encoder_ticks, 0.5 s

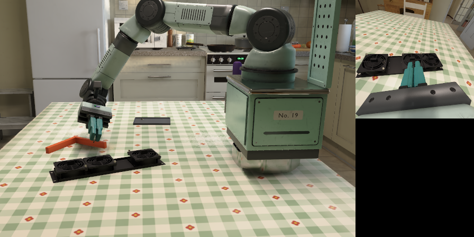R joints 32 79 16 71 39 77 15, 497 -40 77, -12 91 -39, 92 24 30, 6. Camera 362 1009 400, -10 -96 -25, -100 10 1
2407,2945,2229,2860,2494,2923,2223,6

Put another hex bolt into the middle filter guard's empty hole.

2351,3037,2236,2754,2573,2969,2445,0
